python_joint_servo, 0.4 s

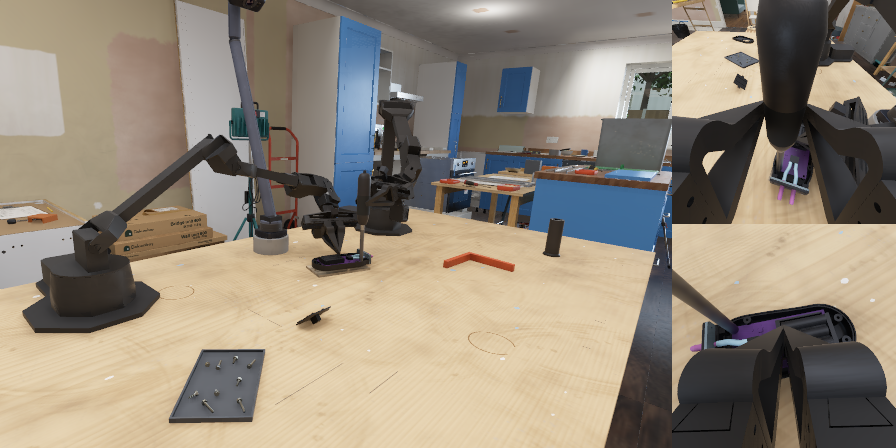R joints 86 54 49 -42 98 -63, 228 29 46, 64 -34 -69, -48 -88 -1, 0. L joints 43 3 125 96 49 56, 271 68 172, -9 -94 -34, -99 10 -1, 32. Camera 836 -689 337, -64 74 -23, 75 66 4
right.servo_j([1.504, 0.945, 0.856, -0.727, 1.703, -1.091])
right.gripper.move(0.000)
left.servo_j([0.744, 0.049, 2.178, 1.672, 0.853, 0.982])
left.gripper.move(0.032)

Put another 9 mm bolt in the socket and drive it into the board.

left.servo_j([0.744, -0.002, 2.140, 1.608, 0.845, 1.102])
left.gripper.move(0.027)
